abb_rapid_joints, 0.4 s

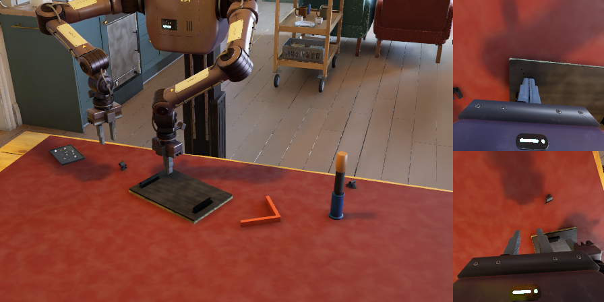R joints 82 42 -106 104 -71 -11 91, 429 -168 176, 1 0 -100, -87 50 0, 35. L joints 66 13 -115 87 -58 -22 141, 349 22 39, 0 0 -100, 37 93 -1, 0. Torso joints 853. Base. Camera 1922 746 1007, -85 -27 -46, -30 95 -1
T_ROB_R: MoveAbsJ [82.1,41.6,-106.0,103.9,-70.6,-11.2,91.2], vmax, fine, tool0;
T_ROB_R: g_MoveTo 34.7;
T_ROB_L: MoveAbsJ [65.9,13.1,-114.9,87.2,-58.0,-21.9,141.4], vmax, fine, tool0;
T_ROB_L: g_MoveTo 0.1;
Set_torso [853.0];
Set_base [0.0,0.0,0.0];

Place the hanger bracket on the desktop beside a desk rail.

T_ROB_R: MoveAbsJ [82.1,41.6,-105.9,103.9,-70.6,-11.1,91.2], vmax, fine, tool0;
T_ROB_L: MoveAbsJ [65.4,12.9,-115.2,86.4,-57.3,-22.0,140.7], vmax, fine, tool0;
T_ROB_L: g_MoveTo 0.4;
Set_base [0.0,0.2,0.0];
